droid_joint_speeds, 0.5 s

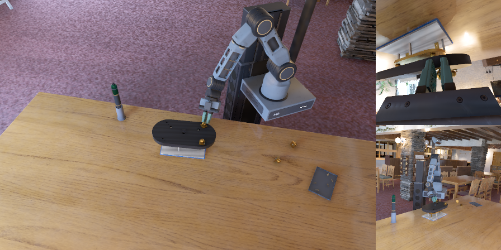R joints 95 28 128 95 32 42, 122 -428 109, 49 -43 -76, 69 73 3, 12. Torso joints 480. Base. Camera 969 -854 1088, -63 25 -73, 35 94 1

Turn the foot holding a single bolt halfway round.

[0.05, -0.09, 0.05, -0.11, 0.02, 0.08, 0.87, 0.000, 0.000, 0.000, 0.000]
